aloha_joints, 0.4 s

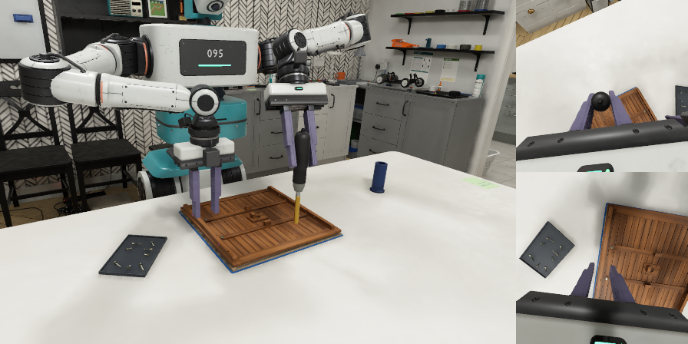R joints 83 39 -95 113 -99 84 -107, 401 -141 76, 0 0 -100, -2 100 0, 37. L joints 107 21 -103 99 -102 67 -115, 551 19 220, 46 -14 -87, -29 -96 0, 34. Torso joints 339. Base. Camera 1107 -431 457, -80 49 -35, 51 86 3
[1.874, 0.373, -1.797, 1.729, -1.772, 1.176, -2.003, 0.27, 1.446, 0.685, -1.650, 1.965, -1.722, 1.465, -1.869, 0.29, 0.339, 0.000, 0.000, 0.000]

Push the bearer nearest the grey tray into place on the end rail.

[1.875, 0.373, -1.796, 1.731, -1.771, 1.178, -2.002, 0.00, 1.402, 0.674, -1.676, 1.940, -1.771, 1.426, -1.873, 0.19, 0.339, 0.000, 0.000, 0.000]
